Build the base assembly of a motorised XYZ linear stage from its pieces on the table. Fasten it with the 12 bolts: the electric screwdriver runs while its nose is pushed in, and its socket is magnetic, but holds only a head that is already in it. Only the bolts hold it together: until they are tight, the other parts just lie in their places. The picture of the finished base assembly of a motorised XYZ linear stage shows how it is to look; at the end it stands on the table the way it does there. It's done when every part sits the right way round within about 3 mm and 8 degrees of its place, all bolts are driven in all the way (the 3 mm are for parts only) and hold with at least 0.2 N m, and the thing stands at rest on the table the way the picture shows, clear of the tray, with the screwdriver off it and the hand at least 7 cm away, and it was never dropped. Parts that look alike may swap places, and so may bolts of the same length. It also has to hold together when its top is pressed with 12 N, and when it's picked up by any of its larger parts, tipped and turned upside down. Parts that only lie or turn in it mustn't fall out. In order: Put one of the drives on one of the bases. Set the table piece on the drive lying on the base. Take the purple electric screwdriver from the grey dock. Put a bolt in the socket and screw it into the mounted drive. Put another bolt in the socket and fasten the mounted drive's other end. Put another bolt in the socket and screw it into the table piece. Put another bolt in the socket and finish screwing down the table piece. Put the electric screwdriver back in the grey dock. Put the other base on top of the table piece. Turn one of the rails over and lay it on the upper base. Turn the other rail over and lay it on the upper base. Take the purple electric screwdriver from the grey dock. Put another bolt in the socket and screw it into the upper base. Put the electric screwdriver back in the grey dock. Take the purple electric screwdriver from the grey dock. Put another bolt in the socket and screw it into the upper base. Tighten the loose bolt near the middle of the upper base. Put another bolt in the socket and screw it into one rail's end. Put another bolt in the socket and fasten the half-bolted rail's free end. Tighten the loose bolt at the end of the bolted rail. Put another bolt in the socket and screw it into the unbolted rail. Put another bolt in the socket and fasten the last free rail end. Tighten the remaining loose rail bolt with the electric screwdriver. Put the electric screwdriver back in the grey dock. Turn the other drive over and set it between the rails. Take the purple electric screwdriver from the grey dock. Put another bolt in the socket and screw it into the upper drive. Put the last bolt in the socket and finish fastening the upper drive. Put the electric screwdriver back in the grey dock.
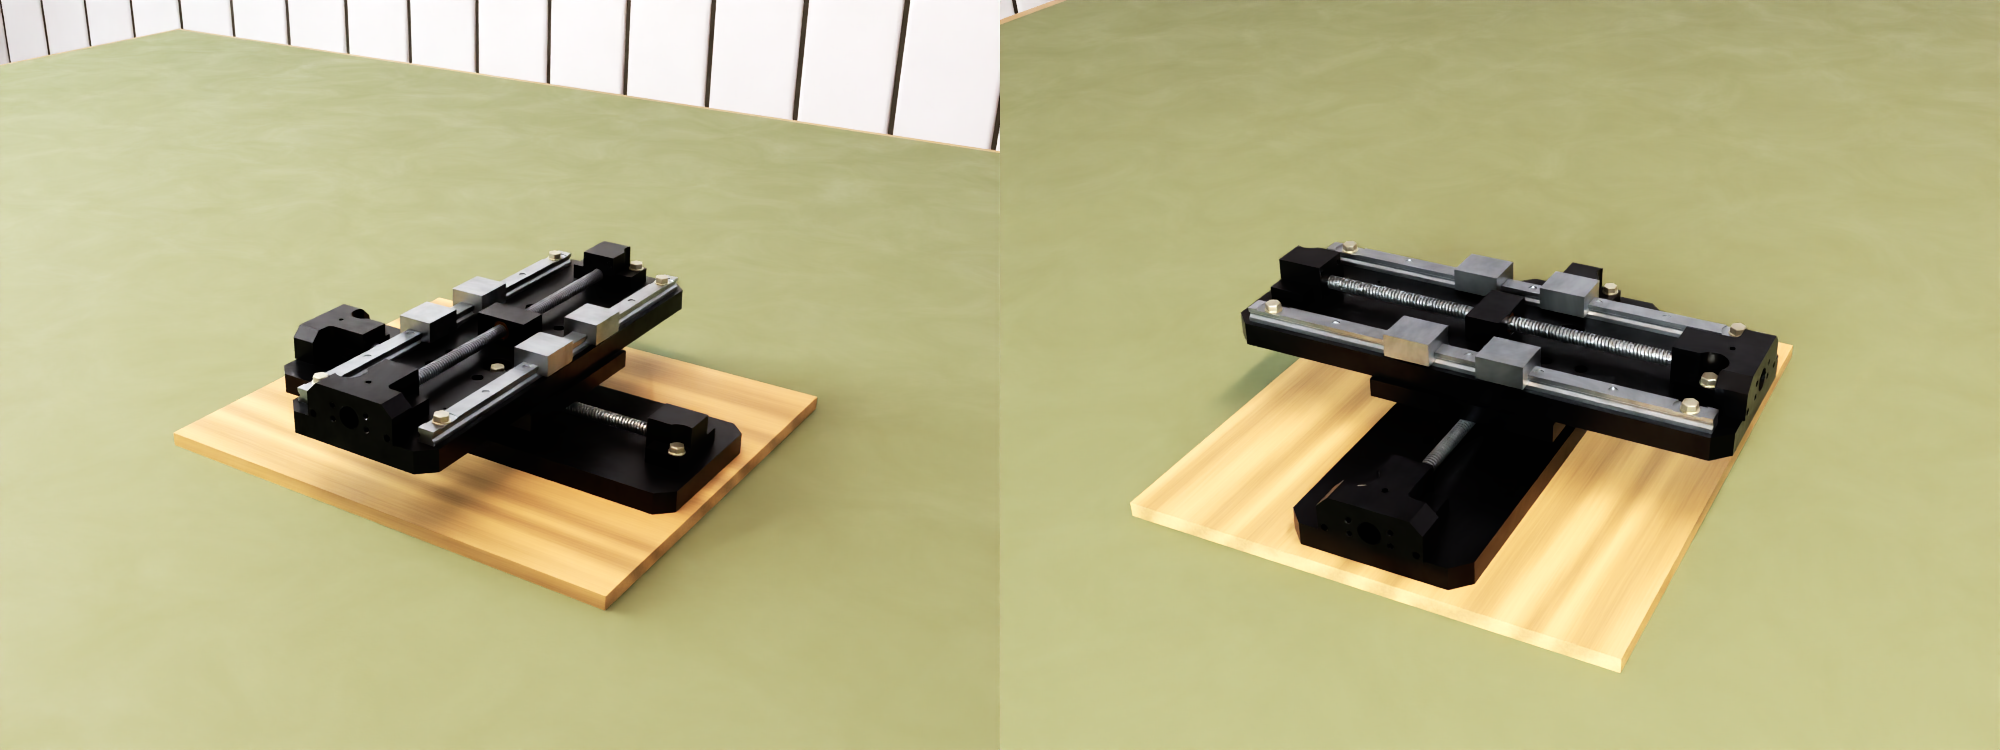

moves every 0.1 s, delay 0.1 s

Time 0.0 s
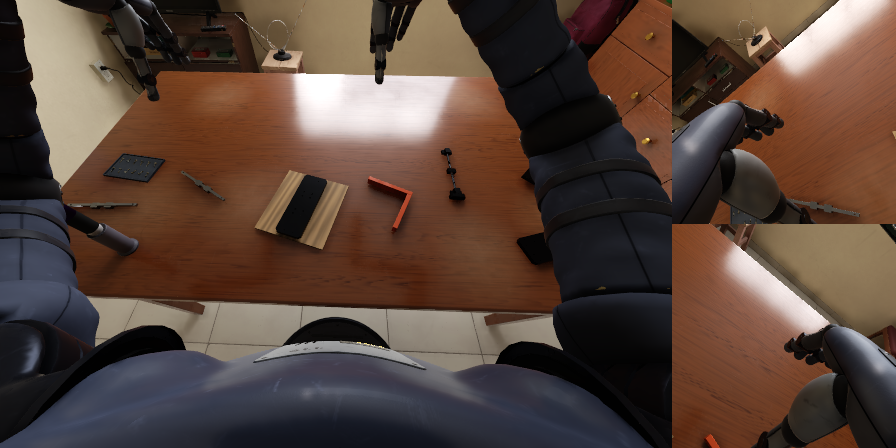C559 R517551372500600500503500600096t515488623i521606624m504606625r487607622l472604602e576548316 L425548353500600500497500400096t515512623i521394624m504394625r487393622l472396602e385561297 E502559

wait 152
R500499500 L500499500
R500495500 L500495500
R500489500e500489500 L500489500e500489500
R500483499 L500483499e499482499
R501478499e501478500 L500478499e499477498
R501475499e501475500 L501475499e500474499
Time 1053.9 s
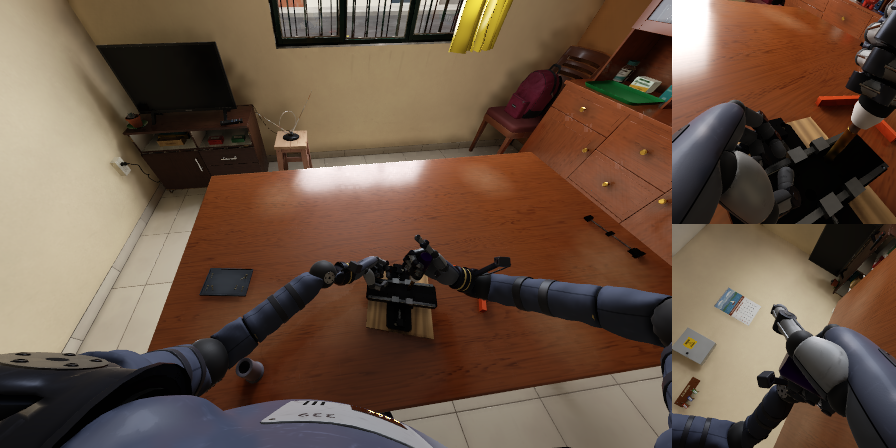C550 R541620315413477456456494590000t565596578i522542584m505539579r489537574l471543573e620577270 L538659326575558467459500409003t518466606i518440608m506457574r490460566l476462560e432630267 E509550

hold
hold
R500504500
hold
R501503500
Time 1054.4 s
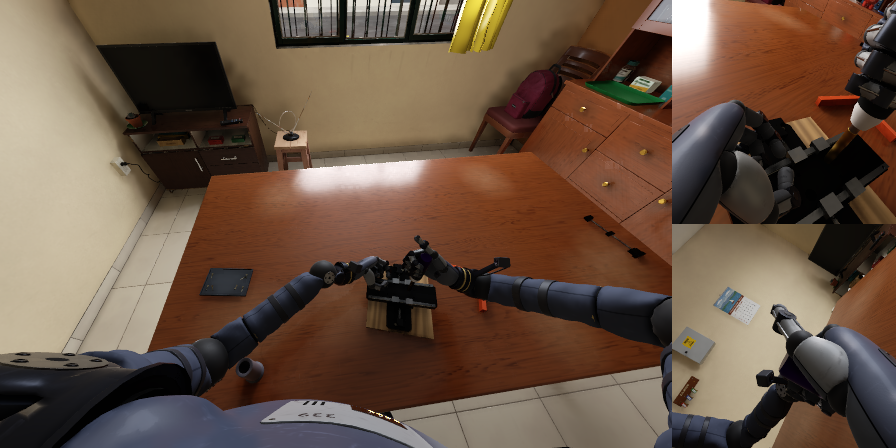C550 R541620315413477456456494590000t565596578i522542584m505539579r489537575l471543574e620577270 L538659326575558467459500409003t518466606i518440608m506457574r490460566l476462560e432630267 E509550

hold
R501503500
hold
hold
hold
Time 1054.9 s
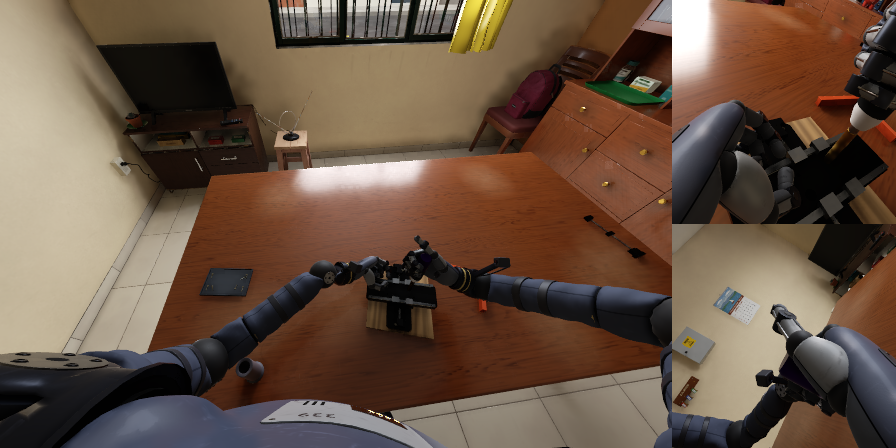C550 R541620315413477456456494590000t565596578i522542584m505539579r489537575l471543574e620577270 L538659327575558467459500409003t518466606i518440608m506457574r490460566l476462560e432630267 E509550

R500504501
hold
R501503500
hold
Ll499500500
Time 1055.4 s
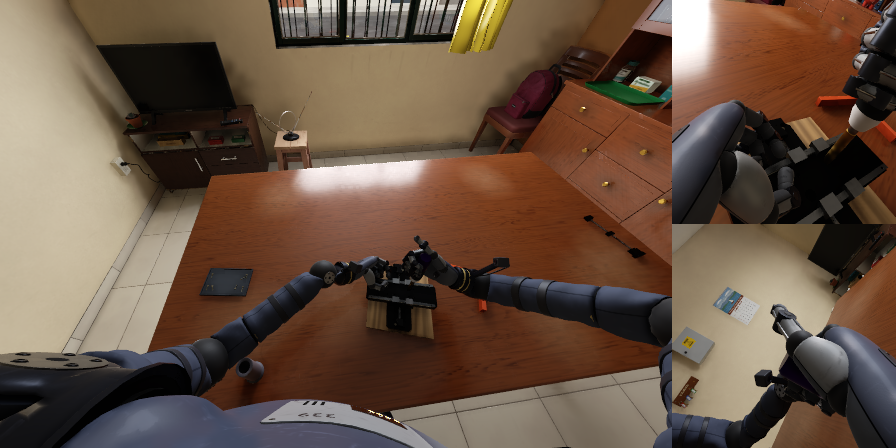C550 R541621315413477456456494590000t565596578i522542584m505539579r489537575l471543574e620577271 L538659327575558467459500409003t518466606i518440608m506457574r490460566l476462560e432630267 E509550

hold
hold
hold
R500504500
hold
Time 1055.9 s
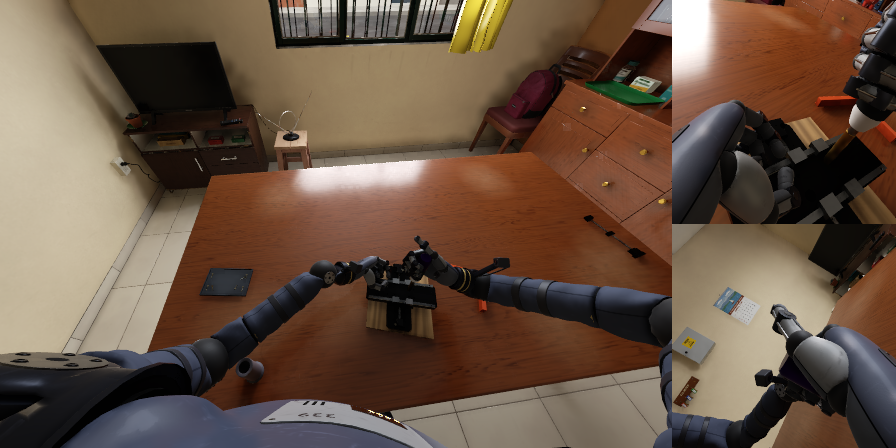C550 R541621315413477456456494590000t565596578i522542584m505539579r489537575l471543574e620577270 L538659327575558467459500409003t518466606i518440608m506457574r490460566l476462560e432630267 E509550

hold
Ll500501501
hold
hold
R500503500498500501500t498500502r500501494
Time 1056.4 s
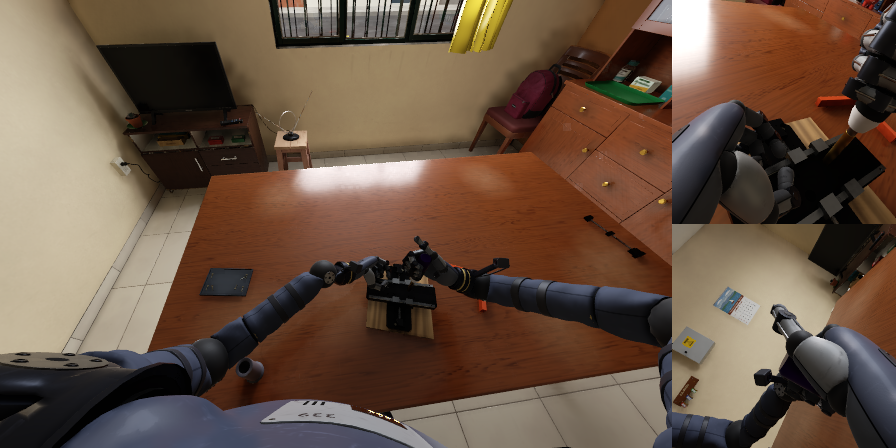C550 R541621315413478456457494590000t565596578i522542585m505539580r489536575l471543575e620577271 L538659327575558467459500409003t518466606i518440608m506457574r490460567l477462560e432630267 E509550

Rt494502502i500500494m501500493r500501494 Ll501499500
Rt493503501r500500496
Rm500501494 Ll502499499
Rt492503501m500501495r500501495 Ll501499499
Rt494502501
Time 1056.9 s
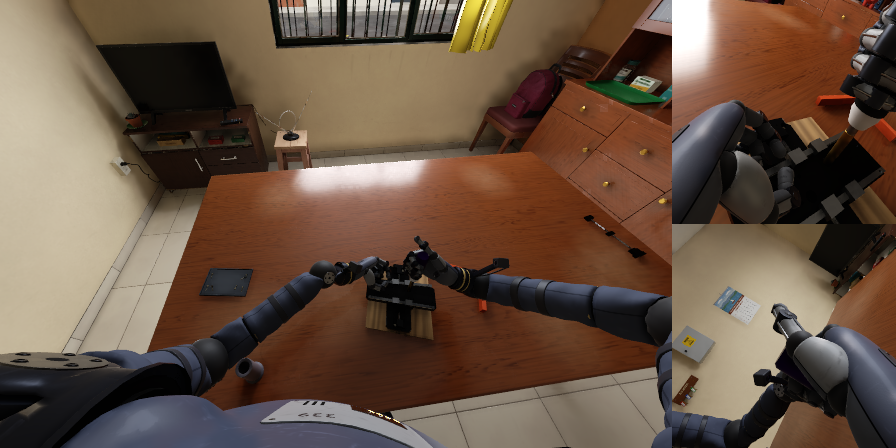C550 R541622315413478456456493590000t565597577i522541584m505537575r489535572l471544576e619578271 L538660326575558467459500409003t518466606i518440608m506457574r490460566l478462560e432630267 E509550

R498501498m500501494r500501495
Rt495501501m500501495
Ri500500493 Ll501500501
Rt496500502i500499494m500501495r500500496
Rt499499502m500500496
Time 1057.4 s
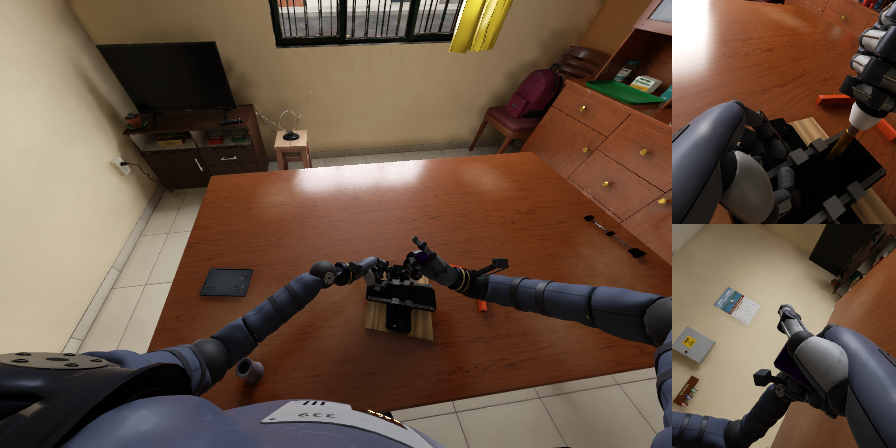C550 R541622315413477456456494590000t558600576i522541581m505536572r489535569l471544574e619578270 L538660326575558466459500409003t518466606i518440608m506457574r490460566l479461559e432630267 E509550

hold
R500501499m500501495r500501496
Rt499499503r500502495
Rm500502493
Rt500499502i500499496m500500496r500500497
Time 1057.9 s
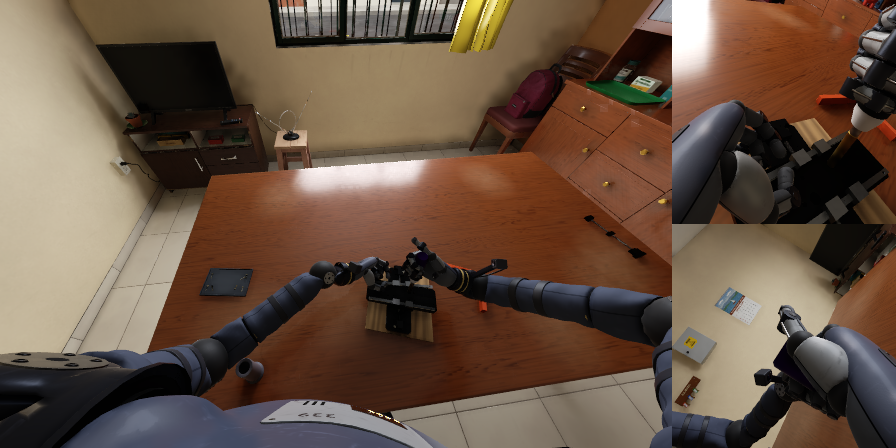C550 R541622315413476456456494590000t558599577i521540580m505535570r489534567l471543573e619579271 L538660326575558466459500409003t518466606i518440608m506457574r490460566l479461560e432630267 E509550

R501501500t499499503
Rr500502495
Rt503498502i500499496m500500496r500500497
Rt505497502r500500497l500499498
Rt506496502i500499496m500500496r500500497
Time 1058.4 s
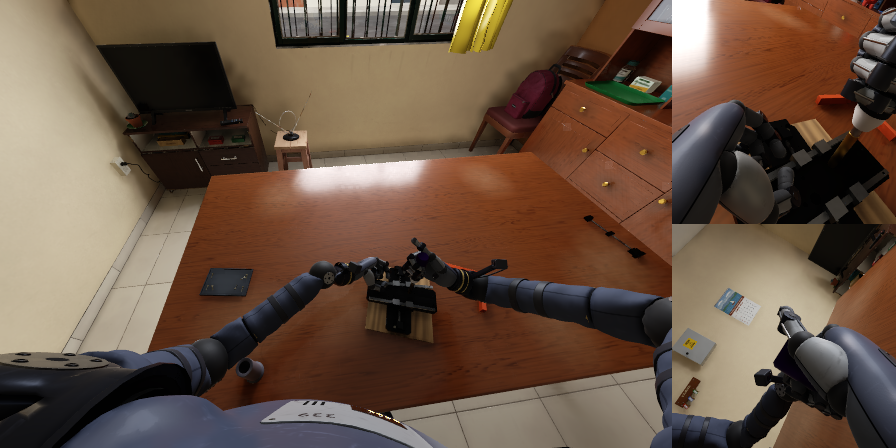C550 R541622315413476456456495590000t559599578i521539578m505534567r489533565l471543573e619579271 L538660326575557466459500409003t518466606i518440608m506457574r490460566l479461560e432630267 E509550

Rt504497502m500500496r500500497 Ll499500499
Ri500499496r500500497
R502500501m500500496r500500497
R503498501i500499496r500500497l501499498
R503497502m500500496r500500497 Ll501500501
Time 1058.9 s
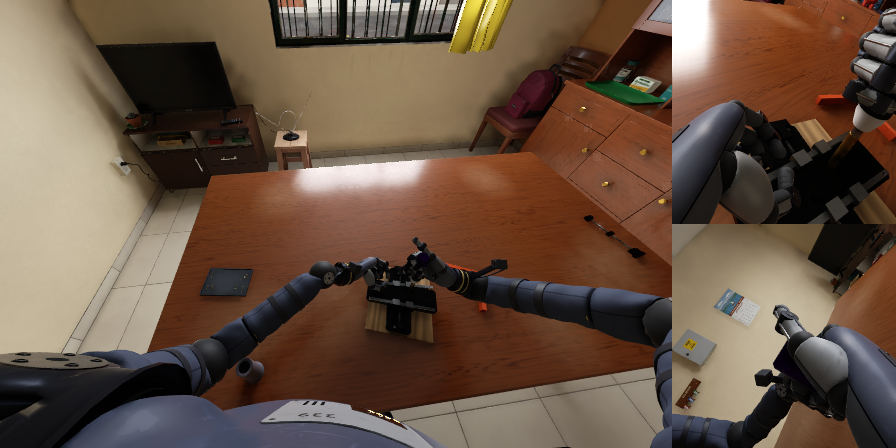C550 R541622315413475457457495590000t563598578i521537576m505533565r489532562l471542571e619579271 L538660326575557466459500409003t518466606i518440608m506457574r490460566l478461559e432630267 E509550

R503496502i500499496r500500497
Rm500501496r500500497
Ri500499496
Rm500501496r500500497
R500499501501500498500r500501497l500499498
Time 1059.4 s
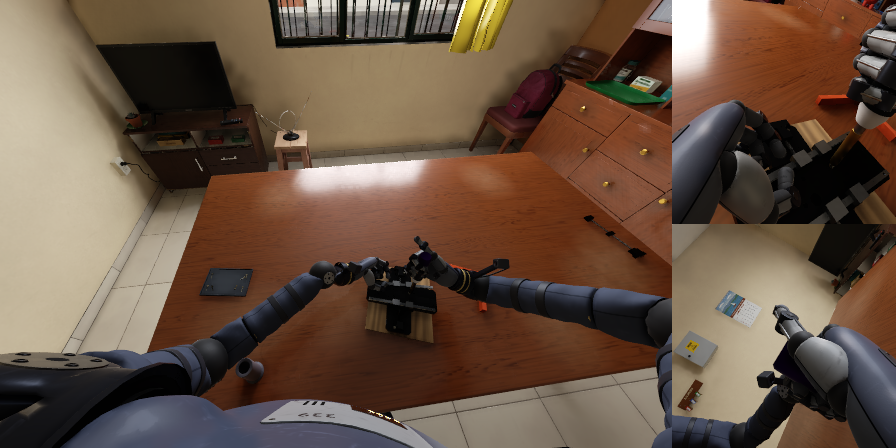C550 R541621315413474457457495590000t563597578i521536575m505532563r489531561l472541570e620578270 L538660326575557466459500409003t518466606i518440608m506457574r490460566l479461560e432630267 E509550

Ri500499496
Rm500501496r499501497
R500500499
R499504499i500499496
R499506500m500501496r500501497 Ll499500500
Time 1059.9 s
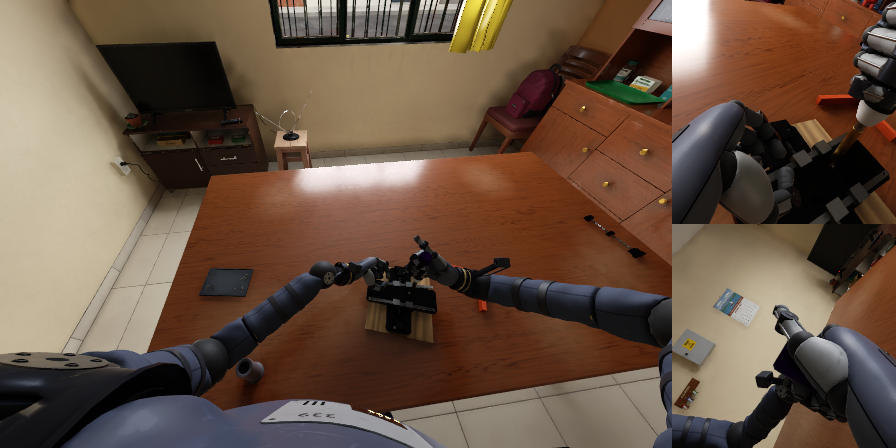C550 R541621315413476457457495590000t563597578i521535574m505532562r489530560l472540569e620578270 L538660326575557466459500409003t518466606i518440608m506457574r490460566l479461560e432630267 E509550

R498505500
R499505499
Rr500501497
Ri500500496l500500498 Ll501500500
Rl500499497
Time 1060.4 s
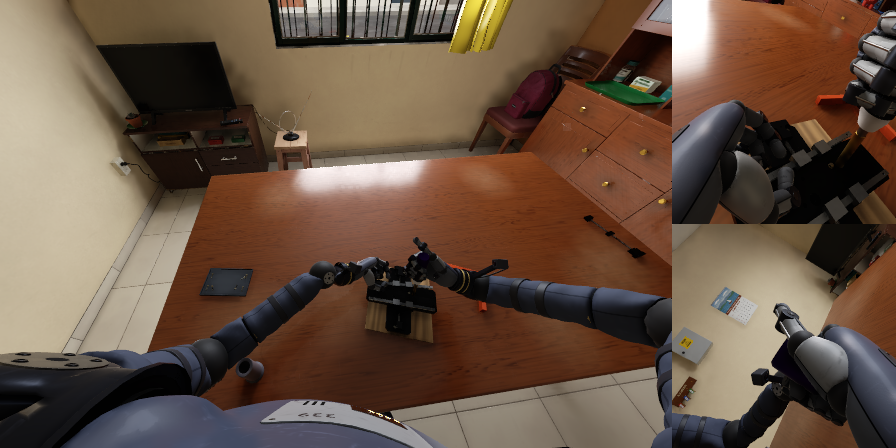C550 R541623315413477457457495590000t564597578i521535577m506530564r489528561l472540571e619578270 L538660326575557466459500409003t518466606i518440608m506457574r490460566l478461560e432630267 E509550

R500502500r499502495
hold
hold
hold
R499503499r500502495
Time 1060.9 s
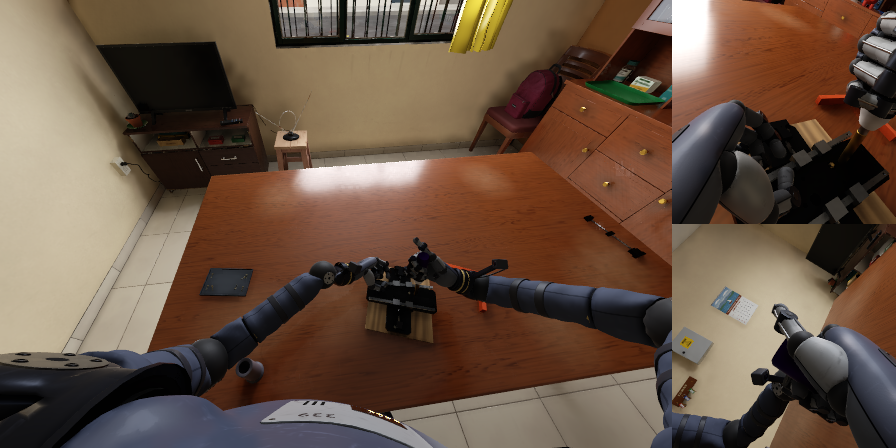C550 R541623315413477457457495590000t564597578i521535575m506530562r489528559l472540569e619578271 L538660326575557466459500409003t518466606i518440608m506457574r490460566l479461560e432630267 E509550

hold
R499502500
hold
R500502500
Ll499500500
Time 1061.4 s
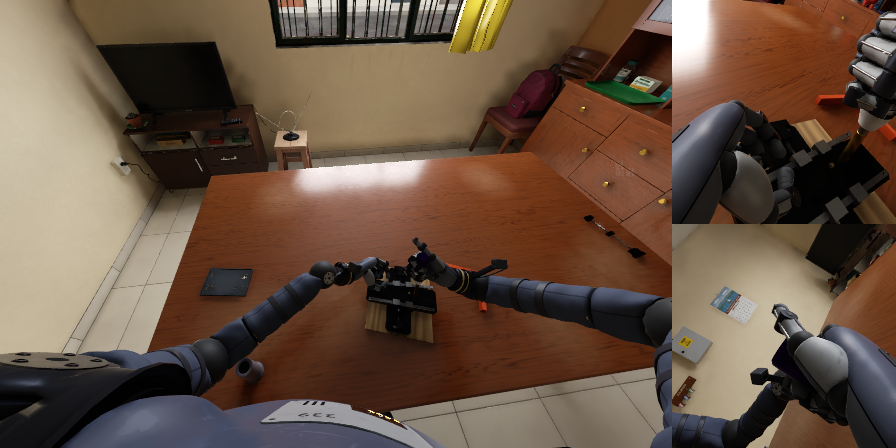C550 R541623315413478457457495590000t564597578i521535575m506530562r489528559l472540569e619579271 L538660326575557466459500409003t518466606i518440608m506457574r490460566l479461560e432630267 E509550

R501501500
R501499500
R501497500
R501497501
R501496501 Ll501500500
